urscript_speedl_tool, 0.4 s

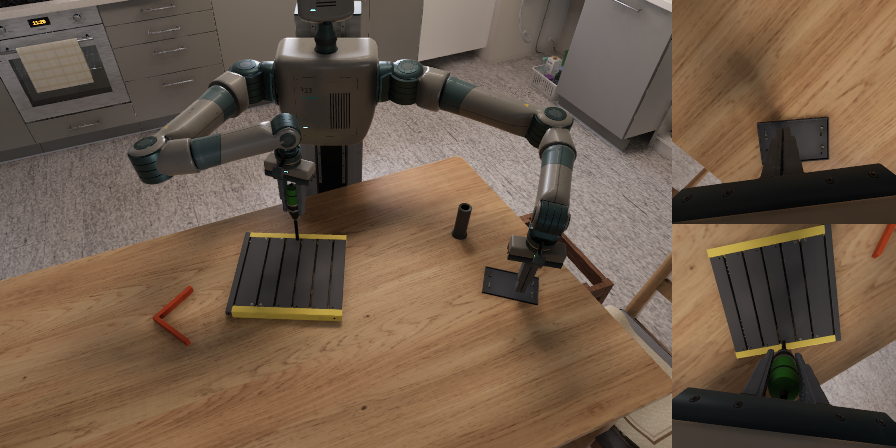R -135 955 1015, 0 100 0, -93 0 38, 37. L 479 1070 818, -1 100 0, -97 -1 23, 1. Base. Camera 1114, -1 71 71, 100 2 0

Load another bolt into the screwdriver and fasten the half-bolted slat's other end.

speedl(in_tool([0.000, 0.000, 0.000, 0.00, 0.00, 0.00]), a=5) # right
rq_move(202) # right
speedl(in_tool([0.001, 0.222, -0.059, -0.35, -0.05, -1.10]), a=5) # left
rq_move(255) # left
set_base([0.000, 0.000, 0.000])
